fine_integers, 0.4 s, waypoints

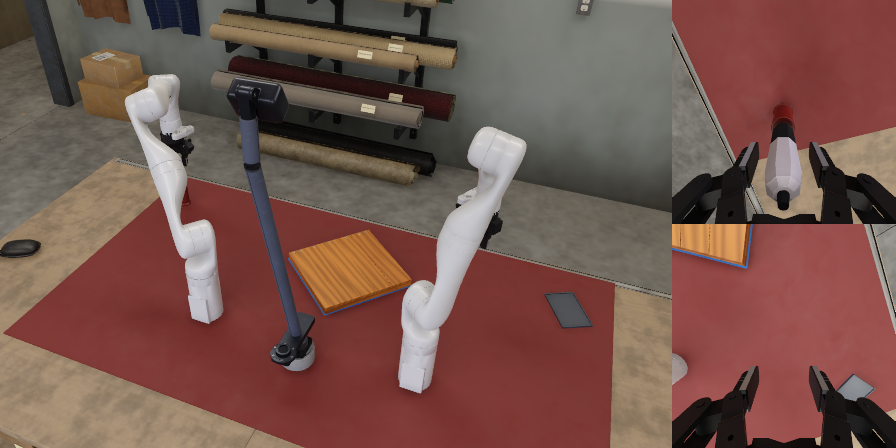R 419 -400 981, 0 1 -100, 87 -49 0, 56. L 528 726 934, -1 -2 -100, -96 26 1, 56. Camera -997 -499 2074, 74 29 -60, 37 -93 1
41913,-40035,98072,-27035,-15892,-6,5574,52842,72604,93384,18948,-24813,79,5585

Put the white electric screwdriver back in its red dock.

41911,-40040,98074,-27023,-15883,-3,5574,52928,72605,94207,18949,-24819,82,5579
